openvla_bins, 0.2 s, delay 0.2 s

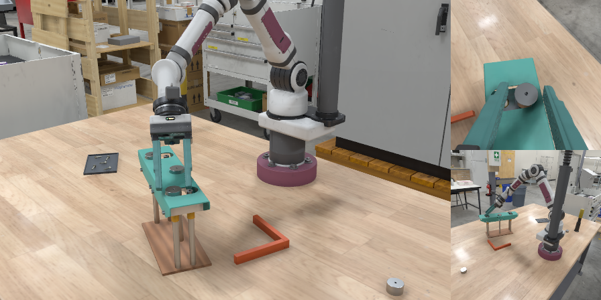R -98 63 965, 8 91 -40, -100 5 -8, 44. Camera 600, -2 -93 -36

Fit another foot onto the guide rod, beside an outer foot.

157 121 119 137 97 118 140
